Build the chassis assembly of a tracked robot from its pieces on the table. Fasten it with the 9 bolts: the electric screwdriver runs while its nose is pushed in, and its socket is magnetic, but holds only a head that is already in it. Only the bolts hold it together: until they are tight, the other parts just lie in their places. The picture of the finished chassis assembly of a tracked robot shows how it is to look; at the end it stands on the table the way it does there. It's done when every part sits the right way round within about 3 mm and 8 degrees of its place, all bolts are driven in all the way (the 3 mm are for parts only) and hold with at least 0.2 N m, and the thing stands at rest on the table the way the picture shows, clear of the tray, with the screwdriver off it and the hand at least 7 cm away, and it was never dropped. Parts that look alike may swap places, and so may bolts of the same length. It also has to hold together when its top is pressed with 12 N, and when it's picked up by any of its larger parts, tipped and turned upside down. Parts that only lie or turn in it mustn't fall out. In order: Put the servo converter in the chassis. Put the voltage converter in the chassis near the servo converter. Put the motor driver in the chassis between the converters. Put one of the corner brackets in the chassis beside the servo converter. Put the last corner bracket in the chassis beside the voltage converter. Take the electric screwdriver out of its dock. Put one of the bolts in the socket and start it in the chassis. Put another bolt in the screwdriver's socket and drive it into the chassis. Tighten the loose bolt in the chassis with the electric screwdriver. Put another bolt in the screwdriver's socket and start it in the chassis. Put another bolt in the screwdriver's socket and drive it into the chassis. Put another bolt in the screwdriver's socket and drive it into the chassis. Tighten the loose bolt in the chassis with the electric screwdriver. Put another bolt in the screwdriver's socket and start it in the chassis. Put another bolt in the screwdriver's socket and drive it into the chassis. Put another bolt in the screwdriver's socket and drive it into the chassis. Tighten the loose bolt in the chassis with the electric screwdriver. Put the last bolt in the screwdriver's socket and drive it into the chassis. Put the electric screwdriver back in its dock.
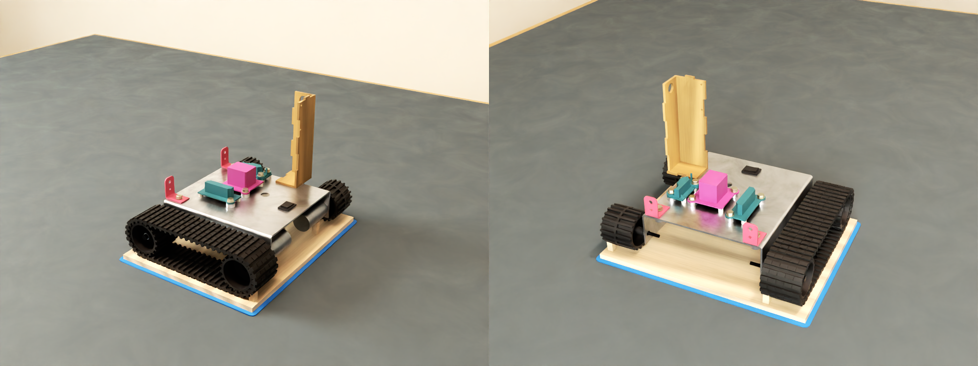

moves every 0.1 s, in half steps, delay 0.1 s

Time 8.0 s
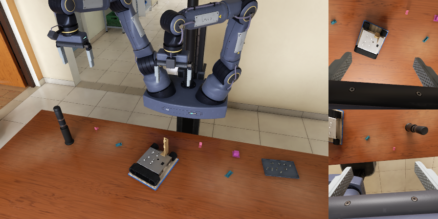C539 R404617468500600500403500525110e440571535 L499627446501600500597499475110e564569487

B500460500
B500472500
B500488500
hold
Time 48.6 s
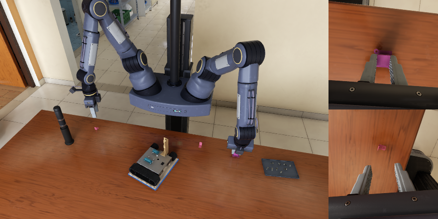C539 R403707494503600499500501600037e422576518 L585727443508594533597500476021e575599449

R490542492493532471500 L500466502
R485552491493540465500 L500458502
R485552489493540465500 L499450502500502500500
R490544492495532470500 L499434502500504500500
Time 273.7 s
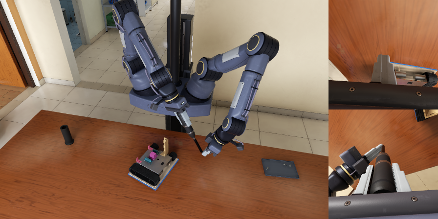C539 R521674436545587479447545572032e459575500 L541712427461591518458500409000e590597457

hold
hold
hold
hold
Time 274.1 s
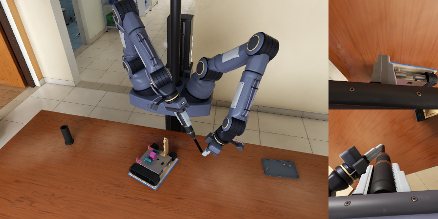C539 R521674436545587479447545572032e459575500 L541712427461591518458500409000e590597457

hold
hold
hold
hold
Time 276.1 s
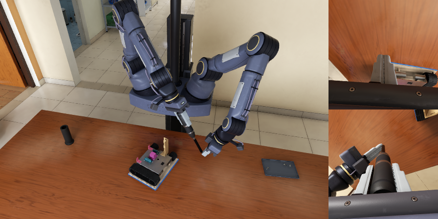C539 R521674436545587479447545572032e459575500 L541712426461591518458500409000e590597457

hold
hold
hold
hold
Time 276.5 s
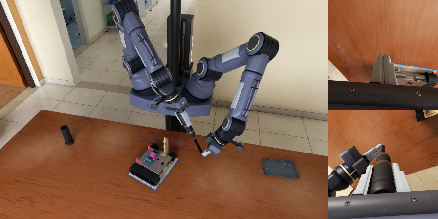C539 R521674436545587479447545572032e459575500 L541712427461591518458500409000e590597457

hold
hold
hold
hold
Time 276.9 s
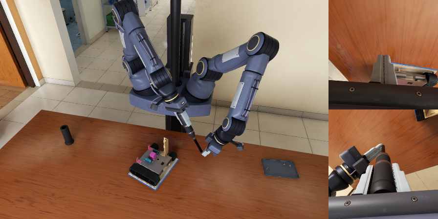C539 R521674436545587479447545572032e459575500 L541712426461591518458500409000e590597457

hold
hold
hold
hold
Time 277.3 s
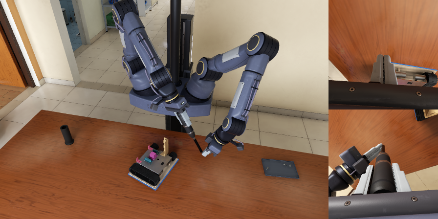C539 R521674436545587479447545572032e459575500 L541712427461591518458500409000e590597457

hold
hold
hold
hold
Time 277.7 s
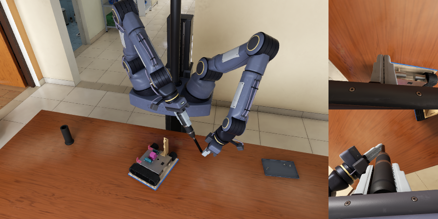C539 R521674436545587480447544572032e459576500 L541712427461591518458500409000e590597457

hold
hold
hold
hold
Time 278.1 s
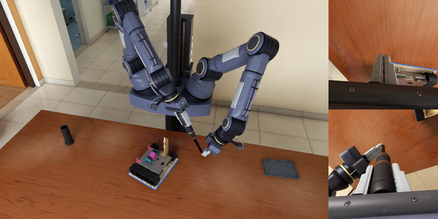C539 R521674436545587479447545572032e459575500 L541712426461591518458500409000e590597457

hold
hold
hold
hold
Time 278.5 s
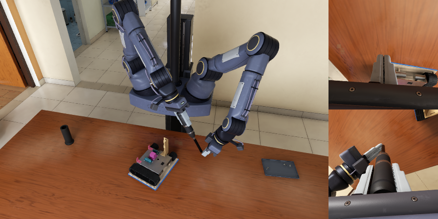C539 R521674436545587479447545572032e459575500 L541712426461591518458500409000e590597457

hold
hold
hold
hold
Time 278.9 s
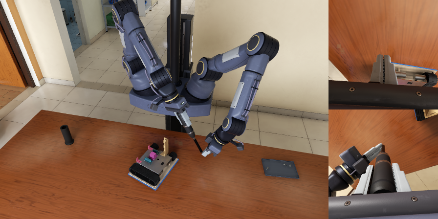C539 R521674436545587479447545572032e459575500 L541712426461591518458500409000e590597457

hold
hold
hold
hold
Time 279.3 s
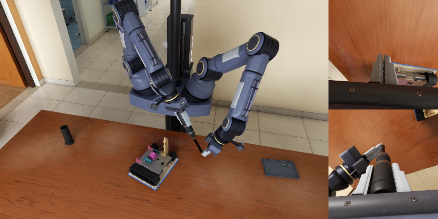C539 R521674436545587479447545572032e459575500 L541712426461591518458500409001e590597457

hold
hold
hold
hold
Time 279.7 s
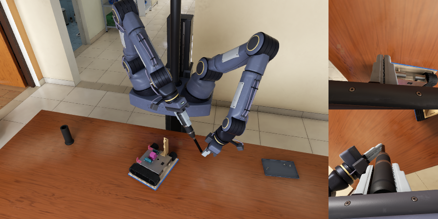C539 R521674436545587479447545572032e459575500 L541712426462591518458500409001e590597457

hold
hold
hold
hold
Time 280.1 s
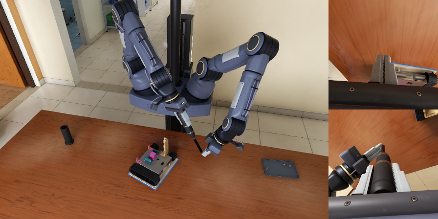C539 R521674436545587479447545572032e459575500 L541712426461591517458500409001e590597457

hold
hold
hold
hold
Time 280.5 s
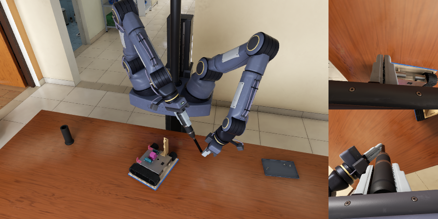C539 R521674436545587479447545572032e459575500 L541712426461591518458500409001e590597457

hold
hold
hold
hold
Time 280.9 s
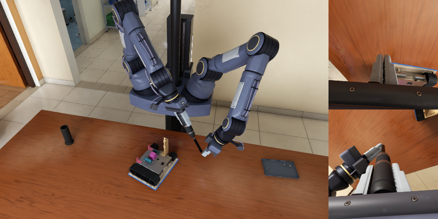C539 R521674436545587479447545572032e459575500 L541712427461591518458500409001e590597457

hold
hold
hold
hold
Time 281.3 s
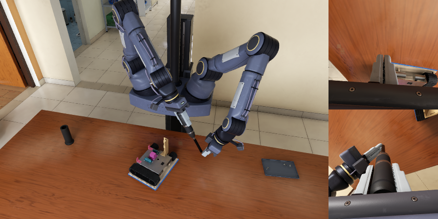C539 R521674436545587479447545572032e459575500 L541712426461591518458500409001e590597457

hold
hold
hold
hold
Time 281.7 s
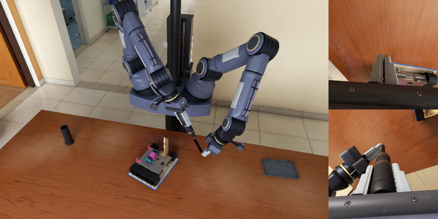C539 R520674436545587480447545572032e459575500 L541712426461591518458500409001e590597457

hold
hold
hold
hold
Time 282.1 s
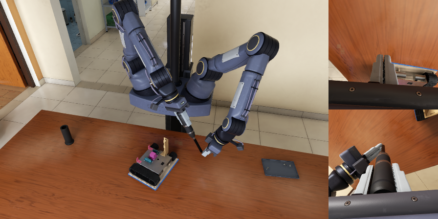C539 R520674436545587480447545572032e459575500 L541712426462591518458500409001e590597457

hold
hold
hold
hold
